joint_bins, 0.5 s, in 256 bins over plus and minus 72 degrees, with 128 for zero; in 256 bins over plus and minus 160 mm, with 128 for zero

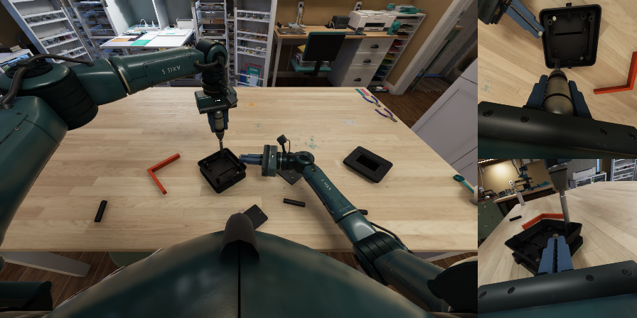R joints 25 17 -27 73 -72 60 -86, 517 -13 827, 18 98 -11, 98 -18 1, 3. L joints 94 15 -93 66 -86 89 -108, 557 66 939, 0 0 -100, -34 94 0, 33. Torso joints 354. Base. Head 0 48. Camera 107 0 1280, 67 0 -74, 0 -100 0

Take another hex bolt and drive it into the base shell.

128 128 128 128 128 128 128 13 137 127 132 127 133 137 129 0 128 128 128 128 128 128
